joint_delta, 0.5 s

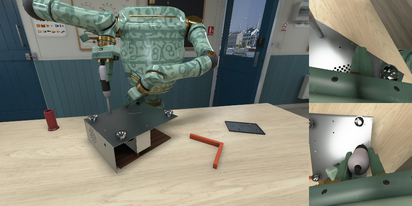R joints 111 54 -112 135 -136 98 -89, 387 -236 257, 23 -13 -96, -62 -78 -4, 31. L joints 61 3 -85 76 115 -68 135, 337 -166 121, -40 -60 -69, -83 55 0, 0. Torso joints 361. Base. Camera 980 -120 364, -93 13 -35, 14 99 -1

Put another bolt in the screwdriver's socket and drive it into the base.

R488504505482520486489490 L497494493487492499499500 T499
